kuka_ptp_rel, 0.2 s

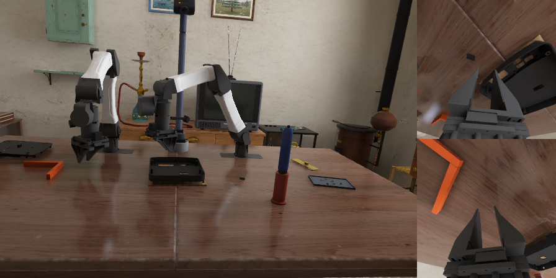R joints -1 7 114 59 90 -52, 325 -338 45, 0 1 -100, -78 63 1, 31. L joints 63 32 76 71 87 8, 215 -34 65, -5 -3 -100, 81 58 -6, 31. Camera 1360 -9 386, -97 11 -23, 10 99 7

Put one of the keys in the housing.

R: PTP_REL {A1 0.00, A2 0.00, A3 0.00, A4 0.16, A5 -0.08, A6 -0.02}
L: PTP_REL {A1 4.53, A2 0.95, A3 0.01, A4 -1.87, A5 -0.21, A6 0.44}
